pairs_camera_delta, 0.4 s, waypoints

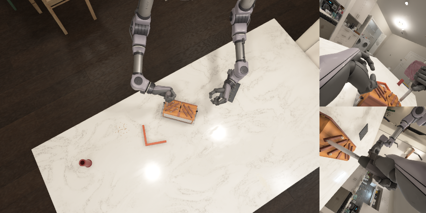R 69 -3 1147, 49 87 -1, 85 -48 22, 0, tips 64 97 78, 20 33 77, 5 29 63, -10 28 60, -27 40 71. L 283 -38 1222, -94 32 14, -23 -87 44, 1, tips 15 -35 108, 22 -58 110, 5 -44 74, -11 -40 66, -27 -37 59. Base. Camera 1358, 0 -29 -96

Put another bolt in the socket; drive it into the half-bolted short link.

R: position x=+0 y=-2 z=-5 thumb thumb_x=+1 thumb_y=-2 thumb_z=+2 index index_x=+0 index_y=+0 index_z=-5 middle middle_x=+0 middle_y=+1 middle_z=-4 ring ring_x=+0 ring_y=+1 ring_z=-3 little little_x=+0 little_y=+0 little_z=-1 | L: position x=+0 y=+0 z=+0 grip=+1 thumb thumb_x=+0 thumb_y=+1 thumb_z=+0 index index_x=+0 index_y=+0 index_z=+0 middle middle_x=+0 middle_y=+0 middle_z=+0 ring ring_x=+0 ring_y=+0 ring_z=+0 little little_x=+0 little_y=+0 little_z=+0 | base forward=+0 left=+0 turn_left=+0.0
